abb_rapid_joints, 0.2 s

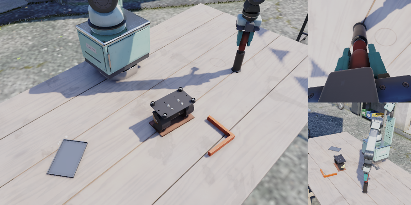R joints -49 55 -6 74 6 50 94, 418 396 156, 1 0 -100, -79 -61 -1, 34. Camera 879 -612 814, -51 49 -71, 70 71 -1
MoveAbsJ [-49.0,55.5,-5.9,74.4,5.8,50.0,94.1], vmax, fine, tool0;
g_MoveTo 34.2;

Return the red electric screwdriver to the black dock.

MoveAbsJ [-49.0,55.6,-5.9,74.4,5.8,49.9,94.1], vmax, fine, tool0;
g_MoveTo 0.1;
